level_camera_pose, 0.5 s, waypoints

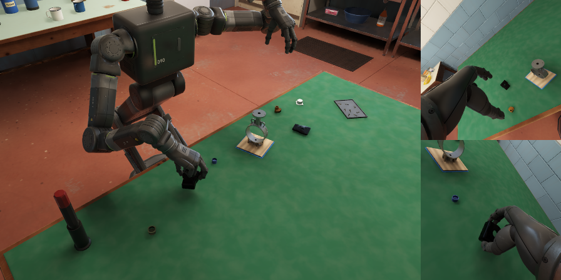R -66 772 743, 2 100 1, 99 -2 -15, 51, tips 16 15 124, 24 81 125, 6 81 125, -10 43 56, -22 42 51. L 263 492 1159, -1 100 -2, -65 1 76, 92, tips 15 7 124, 24 -97 126, 6 -102 125, -10 -40 66, -21 -39 60. Base. Camera 835, 0 64 77, 100 0 0
R484693436502600501599498485051t500500500i500500500m500500500r500500500l500500500 L566623540499600498435501576092t500500500i500500500m500500500r500500500l500500500 B500500500

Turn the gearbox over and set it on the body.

R487682438524591533595485473036t501511499i500495500m500494499l501499501 L556625524491598485446508584046t501467501i499516501m500517500r500500498l500500497
